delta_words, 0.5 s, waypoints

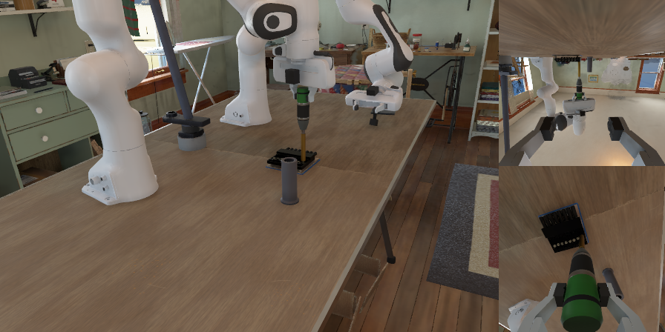R 136 267 1101, 2 100 2, 64 0 -77, 35. L 401 401 1410, -61 22 -76, 78 0 -62, 60. Camera 1251, -2 39 92, 100 6 0

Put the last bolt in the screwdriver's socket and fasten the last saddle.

R down 4 close 10 L right 0
